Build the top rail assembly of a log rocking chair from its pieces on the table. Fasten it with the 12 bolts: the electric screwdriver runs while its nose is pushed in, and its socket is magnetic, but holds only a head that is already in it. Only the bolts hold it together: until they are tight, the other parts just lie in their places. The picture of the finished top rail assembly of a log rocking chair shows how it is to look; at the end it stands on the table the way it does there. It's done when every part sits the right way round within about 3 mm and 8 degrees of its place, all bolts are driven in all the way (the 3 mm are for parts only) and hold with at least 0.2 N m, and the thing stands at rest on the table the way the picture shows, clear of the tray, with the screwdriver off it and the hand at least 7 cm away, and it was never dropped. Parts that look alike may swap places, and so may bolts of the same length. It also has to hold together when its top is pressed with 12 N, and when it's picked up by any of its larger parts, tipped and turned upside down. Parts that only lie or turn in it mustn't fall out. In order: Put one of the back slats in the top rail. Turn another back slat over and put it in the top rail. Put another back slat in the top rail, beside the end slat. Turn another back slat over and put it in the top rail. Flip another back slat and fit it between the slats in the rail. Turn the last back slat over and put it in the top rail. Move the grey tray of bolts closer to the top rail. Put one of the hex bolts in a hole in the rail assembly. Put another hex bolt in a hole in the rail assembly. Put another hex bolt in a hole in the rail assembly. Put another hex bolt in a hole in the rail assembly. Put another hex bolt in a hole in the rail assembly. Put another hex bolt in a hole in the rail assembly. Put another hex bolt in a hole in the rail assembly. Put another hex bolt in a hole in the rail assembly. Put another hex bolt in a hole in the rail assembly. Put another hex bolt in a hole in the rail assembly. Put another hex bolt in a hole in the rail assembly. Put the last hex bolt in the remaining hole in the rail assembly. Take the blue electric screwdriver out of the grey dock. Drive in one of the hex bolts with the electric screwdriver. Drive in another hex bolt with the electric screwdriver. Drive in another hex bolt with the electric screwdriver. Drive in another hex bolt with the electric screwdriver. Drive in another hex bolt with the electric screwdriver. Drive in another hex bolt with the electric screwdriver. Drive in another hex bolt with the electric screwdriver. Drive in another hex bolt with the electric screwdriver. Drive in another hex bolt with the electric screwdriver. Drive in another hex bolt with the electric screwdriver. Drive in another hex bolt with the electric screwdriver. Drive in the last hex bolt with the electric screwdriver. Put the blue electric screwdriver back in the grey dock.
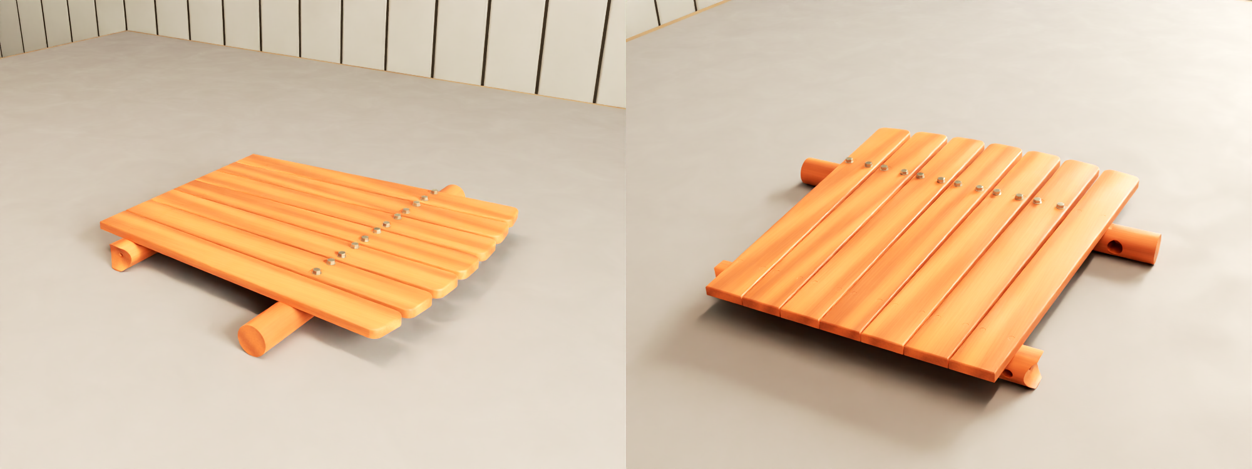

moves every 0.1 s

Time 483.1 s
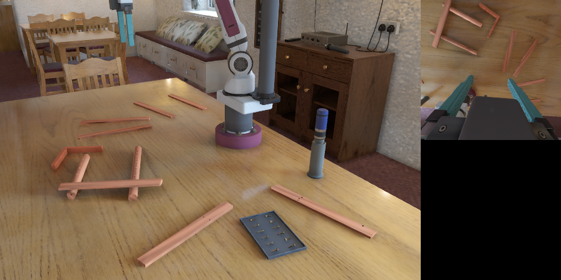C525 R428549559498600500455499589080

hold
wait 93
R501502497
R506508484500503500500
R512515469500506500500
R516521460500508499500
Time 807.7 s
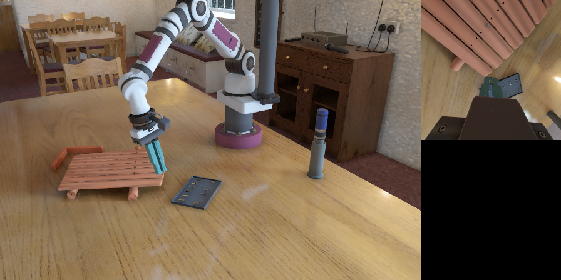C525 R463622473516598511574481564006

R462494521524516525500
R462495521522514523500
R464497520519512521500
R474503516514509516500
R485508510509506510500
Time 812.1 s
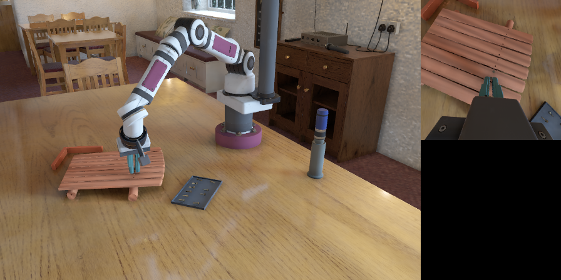C525 R445628482485586548593496536006

hold
hold
hold
hold
hold
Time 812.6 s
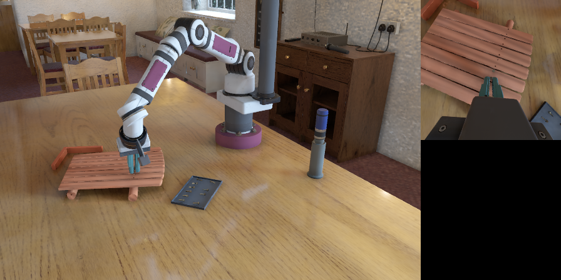C525 R445628482485586548593496536006

hold
hold
hold
R500501500
hold
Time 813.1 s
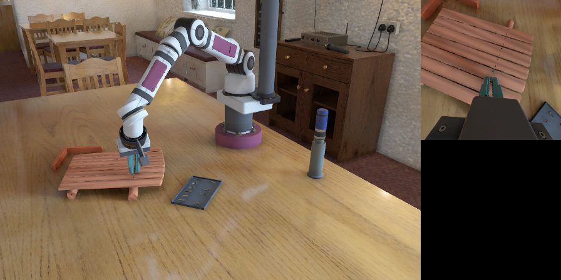C525 R445628482485586548593496536006

R500501500
hold
R500501500500500500514
R500500500500500500506
hold
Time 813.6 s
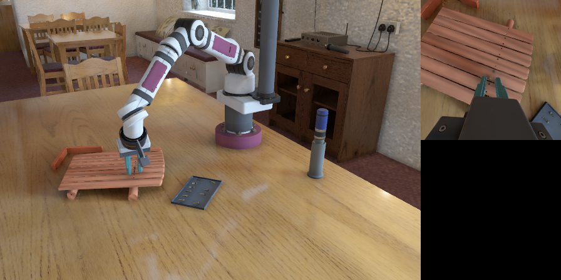C525 R445629482485586548593496536015

hold
hold
hold
hold
hold
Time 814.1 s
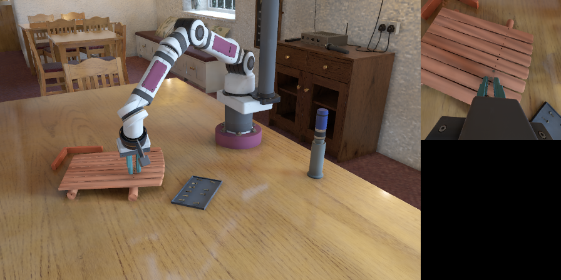C525 R445629482485586548593496536012

hold
hold
hold
hold
hold
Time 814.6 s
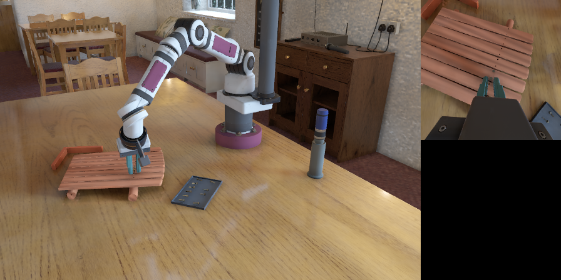C525 R445629482485586548593496536012

hold
hold
hold
hold
hold
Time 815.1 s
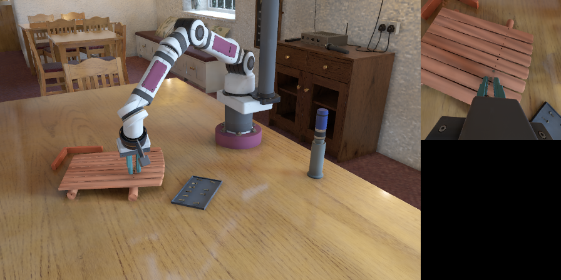C525 R445629482485586548593496536012

hold
hold
hold
R500499500
R500491500
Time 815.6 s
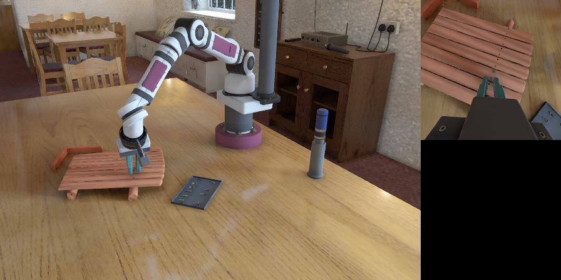C525 R445628483485586548593496536012

R501483500499499500503
R510482499495496495500
R523486497490492488495
R535494496485488482500
R542501496481485478500
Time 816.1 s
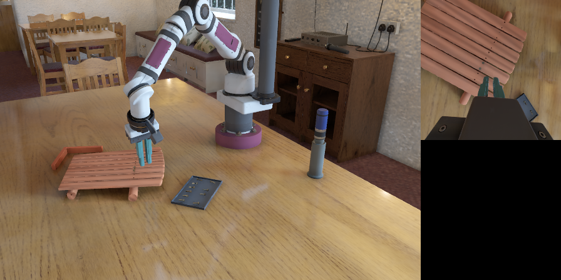C525 R456621482496595531585487551010

R544504495479484475500
R544505495478483474500
R542504495477483474500
R541504496478483474500
R541503496478483474500
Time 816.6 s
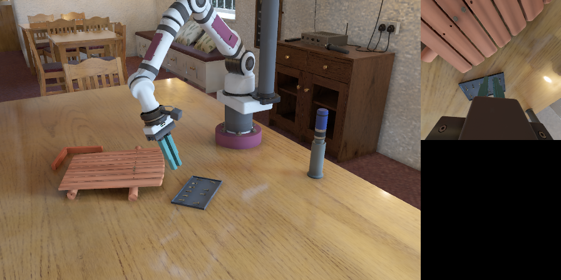C525 R476624482536593498556480581010

R542503496478483474500
R543503496478484475500
R543504497478485476500
R536506499482487480500
R527510500487491485500
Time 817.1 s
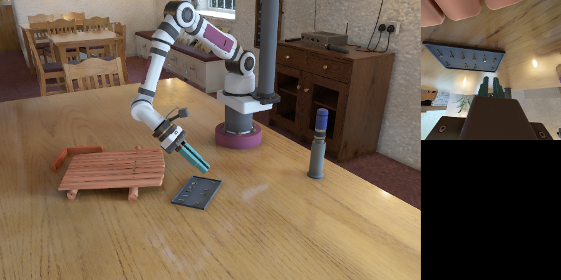C525 R495629481572568484526496597010

R516514500493495491500
R506516500
R501511500
hold
hold
hold
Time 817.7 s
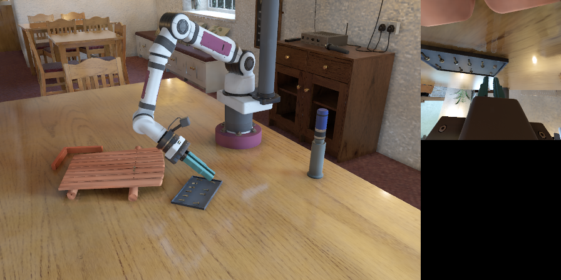C525 R498634481576563483523498597010

hold
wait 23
R500502499
R500504499
R500504500
R500503500
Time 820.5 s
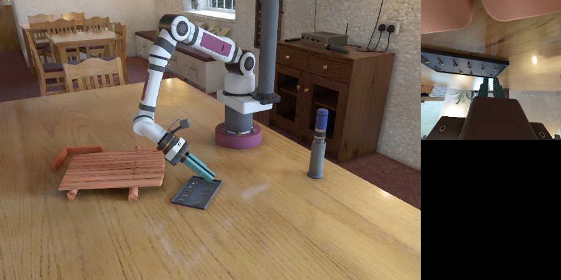C525 R498635481576563483523498597010

R499502498
R498501496
R498500495
hold
hold
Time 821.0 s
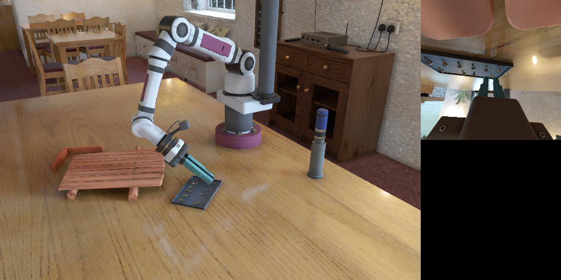C525 R497636479576563483523498597010

R500501500
R500503500
R500504500
R500503500
R500502500
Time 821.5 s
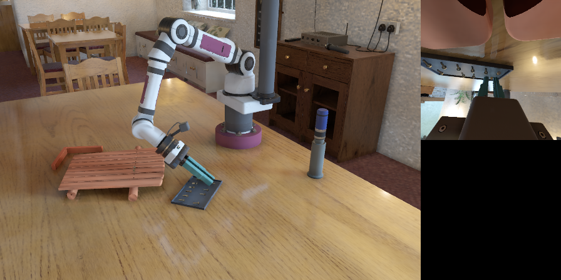C525 R497637479576563483523498597010

hold
hold
R500501500500500500500
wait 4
R500501501500500500500
hold
hold
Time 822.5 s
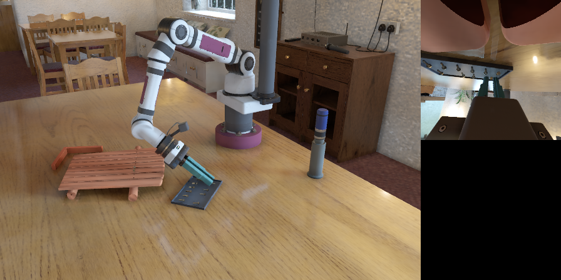C525 R497637479576562483523498597010

hold
hold
hold
hold
hold
hold
hold
hold
hold
hold
hold
hold
hold
hold
hold
hold
hold
R501501500500500500490
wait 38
R499494500501500501500
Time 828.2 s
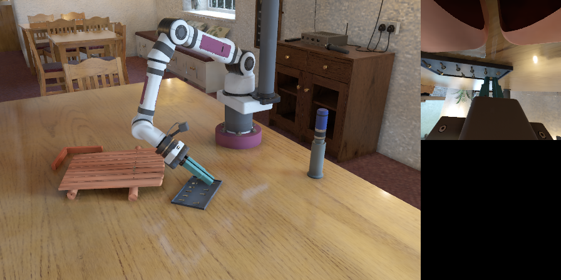C525 R497637479576562483523498597006

R497482499502501503500
R488476499506505508500
R473479500513510514500
R463485500519514520500
R460490500522516523500
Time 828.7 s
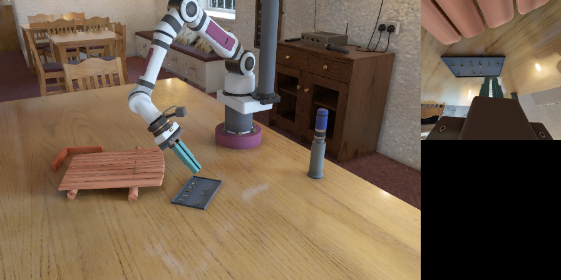C525 R486626479556582488541486590006

R459494501522517524500
R459496501522517525500
R459496502522516525500
R458495504522516526500
R457494504522517526500
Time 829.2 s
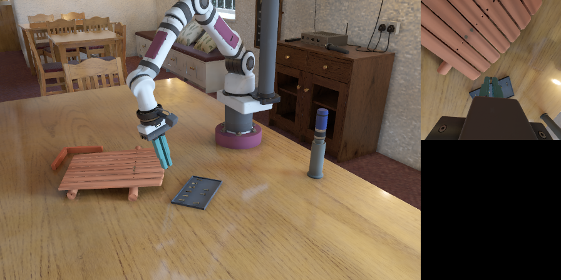C525 R466622479515598514574480564006

R456493503522517526500
R457494502521516525500
R459496502519514522500
R466501502515511518500
R478508501510507512500
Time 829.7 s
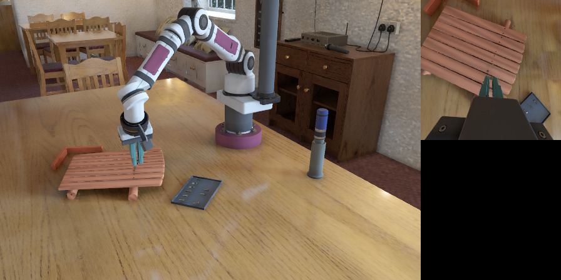C525 R448620479487589545592494538006

R489513501506503507500
R495516501
R499513500
R500506500
hold
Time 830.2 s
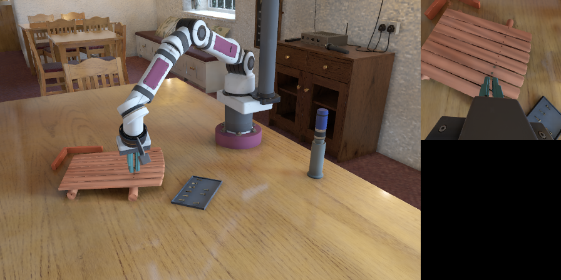C525 R446626479484586548593497536006

hold
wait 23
R500502500
R500503499
R500503499
R499503500
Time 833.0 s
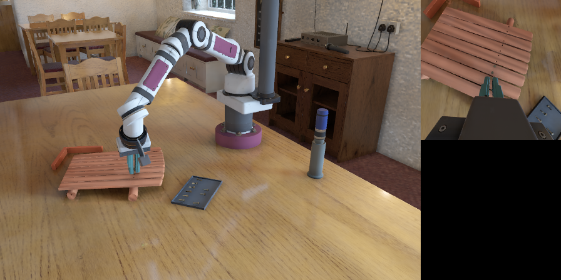C525 R446627479484586548593497536006

R499503500
R500503500
hold
R500502500
hold
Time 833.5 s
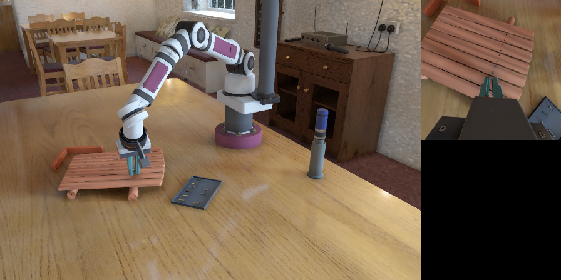C525 R446628479484586548593497536006

hold
hold
hold
hold
hold
hold
hold
hold
hold
R500501500
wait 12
R501501500
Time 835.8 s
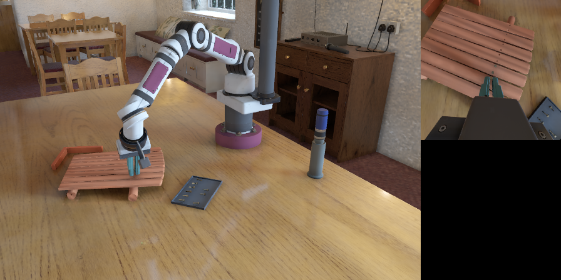C525 R446628479484586548593497536006

hold
R500501500
R500501500
R500501500
R500501500500500500514
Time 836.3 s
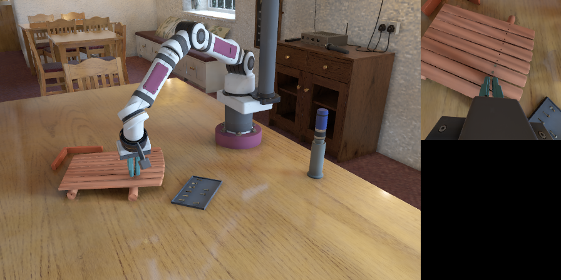C525 R446629479484586548593497536006

R500500500500500500506
hold
hold
hold
hold
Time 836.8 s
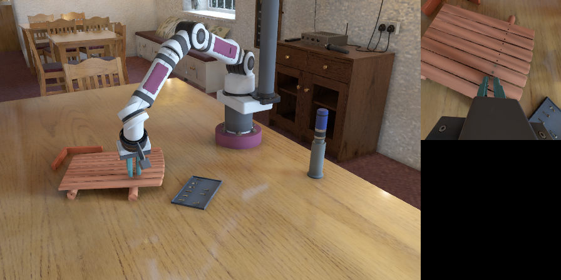C525 R446629479484586548593497536012

hold
hold
hold
hold
hold
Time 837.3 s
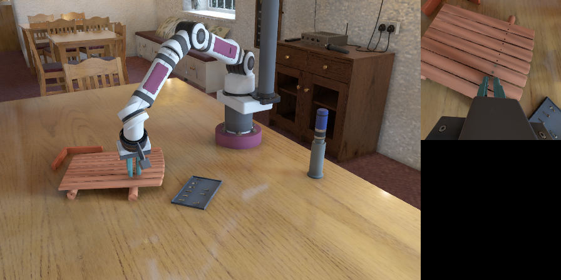C525 R446629479484586548593497536012

hold
hold
hold
hold
hold
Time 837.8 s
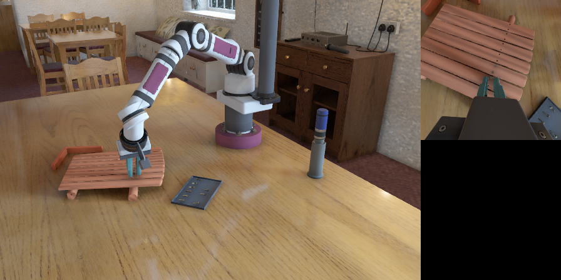C525 R446629479484586548593497536012

hold
hold
hold
hold
hold
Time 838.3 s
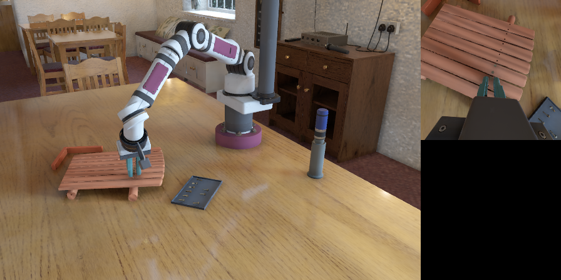C525 R446629479484586548593497536012

hold
hold
hold
hold
hold
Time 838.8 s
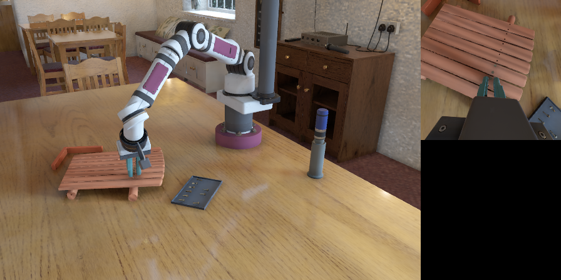C525 R446629479484586548593497536012

hold
hold
hold
hold
hold
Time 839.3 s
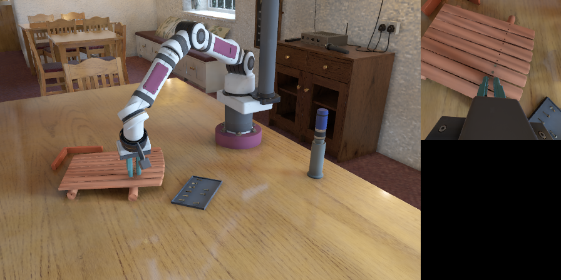C525 R446629479484586548593497536012

hold
hold
hold
hold
hold
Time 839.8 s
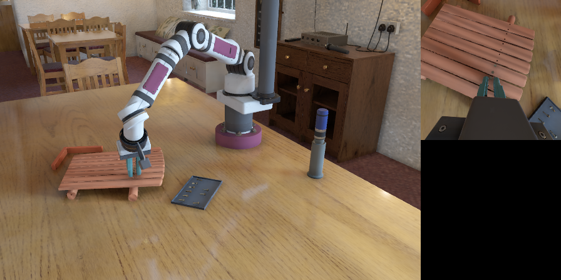C525 R446629479484586548593497536012

hold
hold
hold
hold
hold
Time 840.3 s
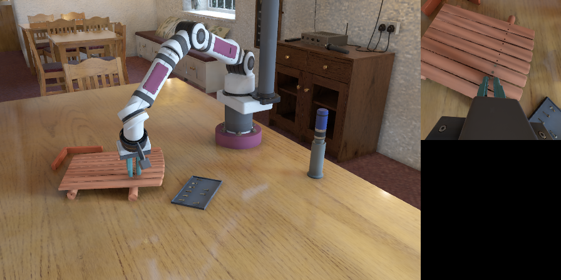C525 R446629479484586548593497536012

hold
hold
hold
hold
hold
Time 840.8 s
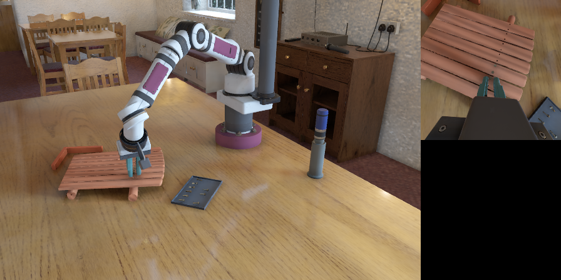C525 R446629479484586548593497536012

hold
R500496500
R499487500
R501481500501495498503
R507481499504484494500
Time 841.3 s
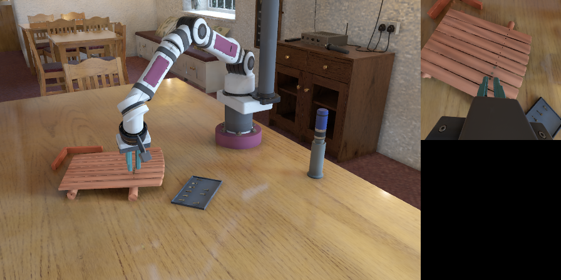C525 R446623479483586548591494542015

R513486498507474491500
R516493497509469489495
R517498496511468488500
R516500498512468488500
R515501499512468488500
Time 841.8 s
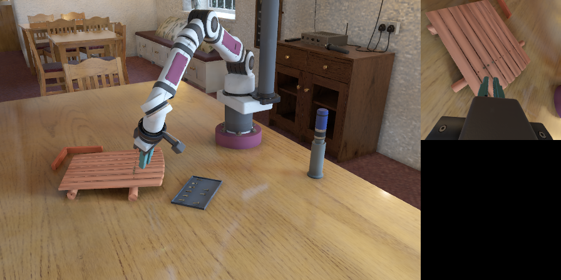C525 R453620478472582551550467580010

R514502499512468488500
R514502498513468487500
R513501498513469487500
R513501498514470487500
R513501498515469487500
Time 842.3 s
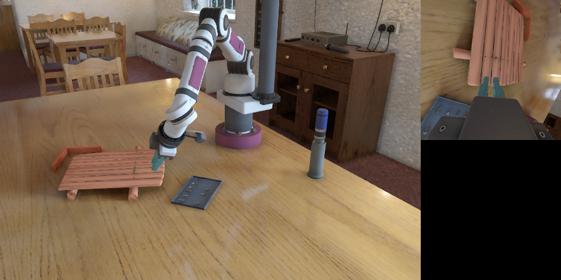C525 R459620477460577550489442581010

R513502498515469488500
R512502498515470488500
R512502498516470488500
R512501497517470488500
R513501497517471488500
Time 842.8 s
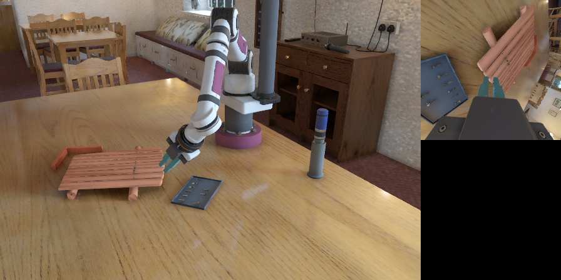C525 R465621473449572547439432539010

R512502497518471488500
R513503497518471488500
R513502497518471489500
R512502498519471489500
R513503498520471490500
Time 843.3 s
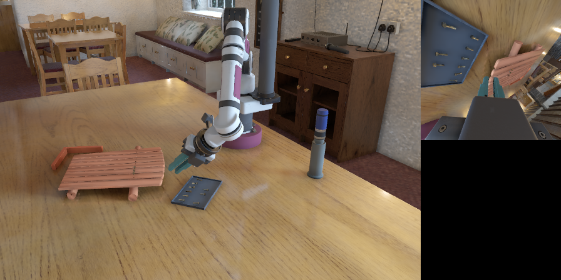C525 R472623470440569541421444476010

R514503497520471490500
R514503497520472490500
R514504497521472491500
R515504496522472492500
R515505496522473492500
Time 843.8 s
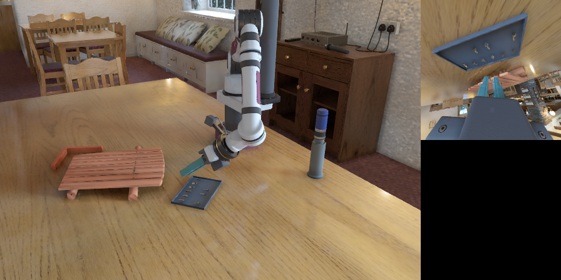C525 R481626467431564533442477422010

R515508496521474493500
R512511497518478494500
R507515499510489497500
R502514500503497499500
R500508500
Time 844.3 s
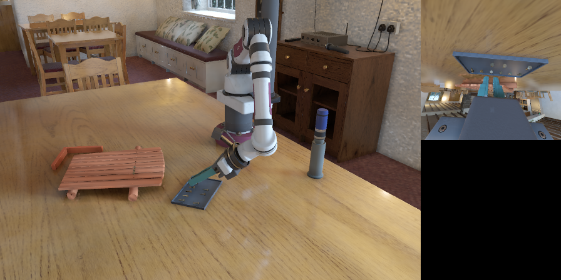C525 R486633466427562529462499407010

hold
hold
hold
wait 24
R500502500
R500504500500499500500
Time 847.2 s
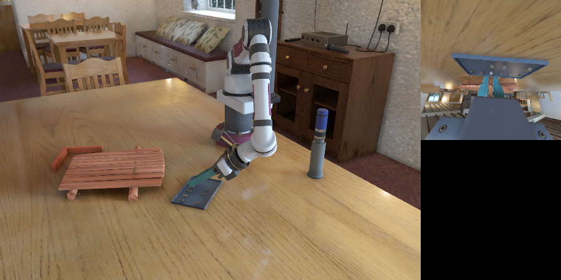C525 R486634466427563528462498407010

R500505500500498500500
R501505500499498500500
R501504500
R500503500
R500503500
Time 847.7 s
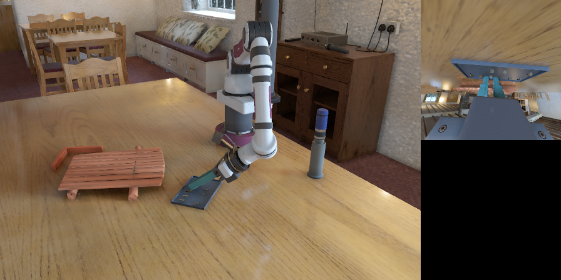C525 R486636466427563526464498407010

R500502500
R500502500
hold
R500502501
R500500500
R500500500
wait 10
R500501500500500500490
hold
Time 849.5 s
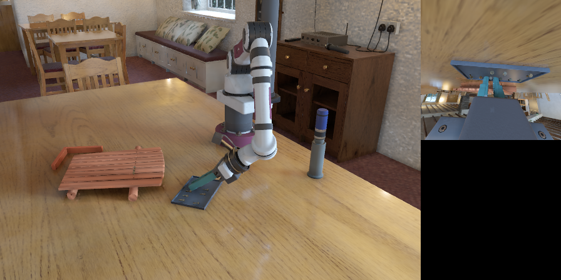C525 R486637466427563526464498407010

hold
hold
hold
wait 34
R499493500500500499500
R499481500498501498500
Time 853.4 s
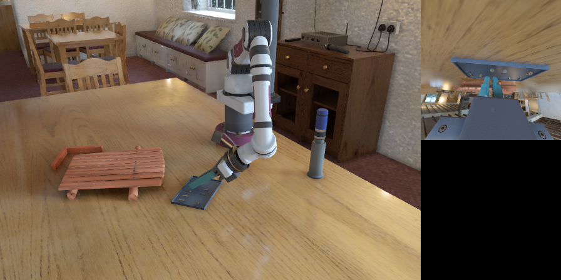C525 R486635466428564526464498407006

R490476506493505493500
R477480513487510486500
R468487518482513480500
R466492519480515477500
R468495518479515477500
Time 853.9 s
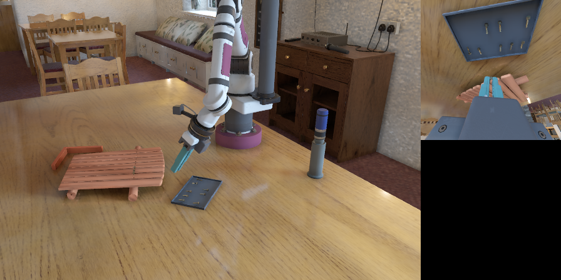C525 R471626474458589516443487419006

R472495516480515478500
R476495514481514480500
R479495511483512483500
R480494510484511484500
R481495509485511484500
